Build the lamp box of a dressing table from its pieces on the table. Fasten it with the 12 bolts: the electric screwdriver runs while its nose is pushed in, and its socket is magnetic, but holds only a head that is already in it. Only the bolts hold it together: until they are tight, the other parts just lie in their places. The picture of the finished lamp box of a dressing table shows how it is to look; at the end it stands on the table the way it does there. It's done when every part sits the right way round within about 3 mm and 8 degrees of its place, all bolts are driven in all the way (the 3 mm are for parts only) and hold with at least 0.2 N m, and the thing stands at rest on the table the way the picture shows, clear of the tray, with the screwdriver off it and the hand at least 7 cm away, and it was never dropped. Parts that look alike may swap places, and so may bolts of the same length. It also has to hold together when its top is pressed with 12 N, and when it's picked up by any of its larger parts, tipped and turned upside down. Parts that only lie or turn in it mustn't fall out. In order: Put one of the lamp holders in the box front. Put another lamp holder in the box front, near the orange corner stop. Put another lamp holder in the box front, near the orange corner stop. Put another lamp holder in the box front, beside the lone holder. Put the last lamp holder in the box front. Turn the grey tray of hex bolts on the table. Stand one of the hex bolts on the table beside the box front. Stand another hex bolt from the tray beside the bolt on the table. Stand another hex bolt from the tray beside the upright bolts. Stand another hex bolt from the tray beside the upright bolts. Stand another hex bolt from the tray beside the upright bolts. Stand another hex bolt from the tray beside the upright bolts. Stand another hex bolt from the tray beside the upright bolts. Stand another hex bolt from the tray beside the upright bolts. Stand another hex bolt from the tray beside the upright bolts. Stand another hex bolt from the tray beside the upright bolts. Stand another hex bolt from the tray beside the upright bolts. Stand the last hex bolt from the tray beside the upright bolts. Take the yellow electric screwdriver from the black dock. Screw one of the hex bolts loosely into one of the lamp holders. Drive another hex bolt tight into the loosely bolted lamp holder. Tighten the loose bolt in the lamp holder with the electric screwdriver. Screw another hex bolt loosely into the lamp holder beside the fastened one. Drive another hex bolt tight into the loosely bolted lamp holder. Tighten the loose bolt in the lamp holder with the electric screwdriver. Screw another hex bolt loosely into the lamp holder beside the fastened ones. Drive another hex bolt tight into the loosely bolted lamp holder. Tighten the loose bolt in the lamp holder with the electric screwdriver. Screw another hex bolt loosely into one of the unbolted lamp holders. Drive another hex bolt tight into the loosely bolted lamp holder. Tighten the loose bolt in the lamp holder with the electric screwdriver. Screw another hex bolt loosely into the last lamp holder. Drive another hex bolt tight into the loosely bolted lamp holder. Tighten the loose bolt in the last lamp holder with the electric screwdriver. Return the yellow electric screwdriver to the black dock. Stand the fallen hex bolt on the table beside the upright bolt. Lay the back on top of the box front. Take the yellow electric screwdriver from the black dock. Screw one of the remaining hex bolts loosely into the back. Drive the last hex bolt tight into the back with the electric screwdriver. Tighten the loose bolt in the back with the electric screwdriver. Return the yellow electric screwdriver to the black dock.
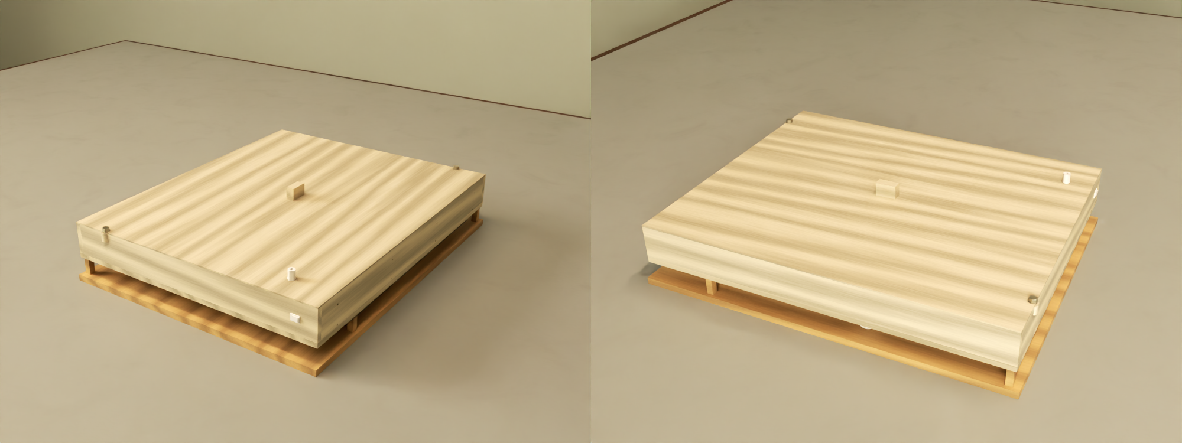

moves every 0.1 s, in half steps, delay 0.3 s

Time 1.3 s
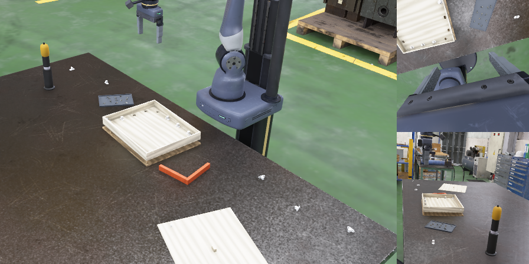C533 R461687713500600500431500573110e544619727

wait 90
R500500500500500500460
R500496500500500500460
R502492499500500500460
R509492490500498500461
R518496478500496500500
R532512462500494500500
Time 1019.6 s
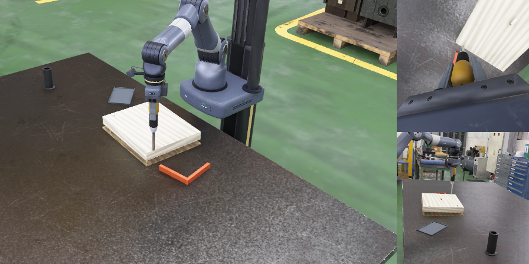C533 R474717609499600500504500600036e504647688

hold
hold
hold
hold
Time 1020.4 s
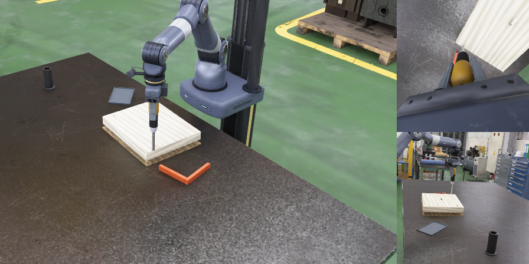C533 R474717609499600500503500600036e504647688

hold
hold
hold
hold
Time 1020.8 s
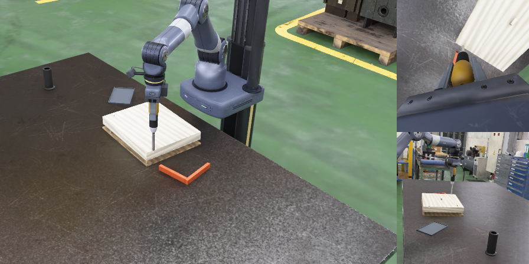C533 R474717609499600500504500600036e504647688

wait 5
R500504502
R500502502
R500500502
R500498502
R500498502
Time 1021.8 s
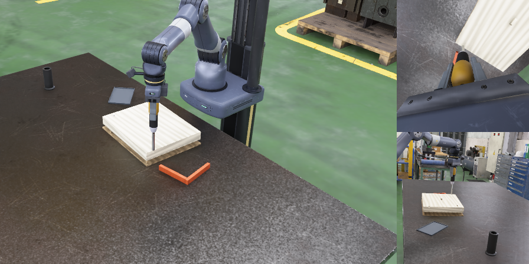C533 R474717609499600500504500600036e504647688

R500498502500496500500
R500498502500490500500
R501496502500490500500
R501494504
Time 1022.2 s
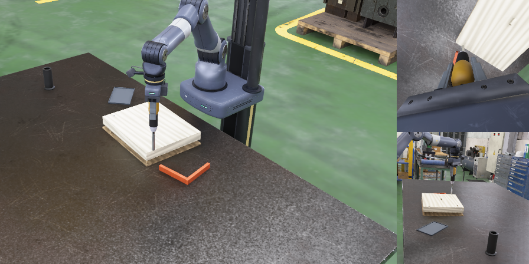C533 R474717609499600500504500600036e504647688

R499492504
R499490504
hold
hold
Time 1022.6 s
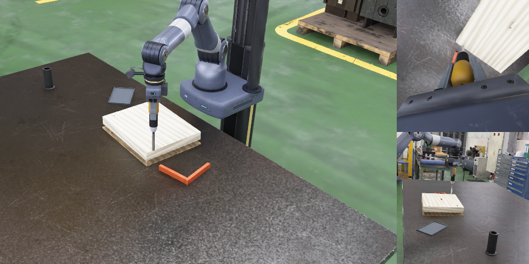C533 R474717609499600501498499600036e504647688

hold
hold
hold
hold
hold
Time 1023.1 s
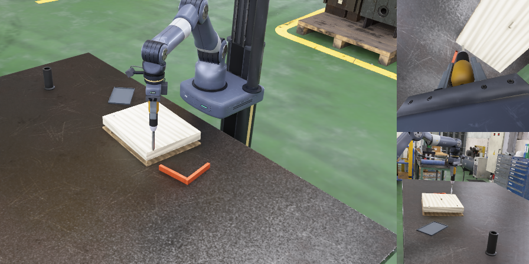C533 R473716609499600501498499600036e504647688

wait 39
R501492502
R499484504
R494468509498502500500
R483456519498506500500
R463454541500514500500
R442460560500520500500
R429464573500524500500
